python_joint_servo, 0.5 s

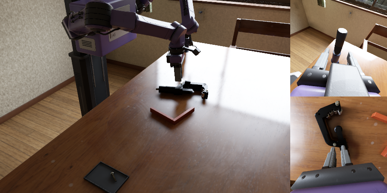R joints 115 30 60 102 -54 -76 -109, 508 -89 80, 10 6 -99, 25 -97 -3, 19. L joints 137 30 26 118 -19 -142 -135, 362 371 153, -35 84 -40, 92 39 0, 59. Torso joints 639. Camera 880 -1028 600, -43 73 -53, 87 50 -1
right.servo_j([2.009, 0.526, 1.040, 1.776, -0.942, -1.326, -1.899])
right.gripper.move(0.019)
left.servo_j([2.385, 0.518, 0.450, 2.064, -0.335, -2.480, -2.350])
left.gripper.move(0.059)
torso.move(0.639)

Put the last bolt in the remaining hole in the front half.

right.servo_j([2.188, 0.692, 0.853, 1.905, -1.007, -1.261, -1.298])
left.servo_j([2.382, 0.519, 0.451, 2.064, -0.338, -2.478, -2.349])
torso.move(0.640)
